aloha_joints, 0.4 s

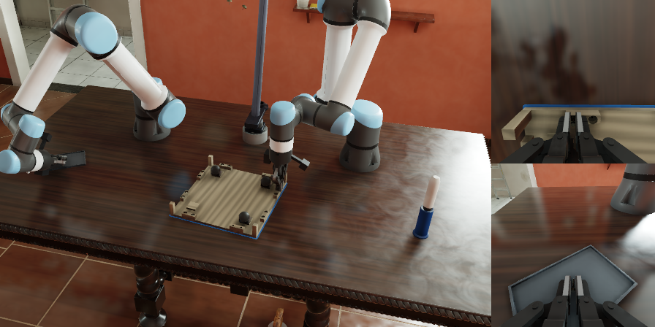R joints -38 33 105 83 120 -20, 368 -651 26, -86 4 -50, 5 100 0, 6. L joints 21 0 139 140 90 -76, 343 168 48, -1 0 -100, 99 -12 -1, 6. Camera 1724 401 1075, -80 -20 -56, -25 97 1
[0.365, 0.006, 2.433, 2.436, 1.569, -1.324, 0.07, -0.671, 0.581, 1.827, 1.454, 2.103, -0.343, 0.07]

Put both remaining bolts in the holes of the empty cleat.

[0.365, 0.006, 2.433, 2.436, 1.568, -1.325, 0.24, -0.671, 0.580, 1.827, 1.454, 2.103, -0.343, 0.00]
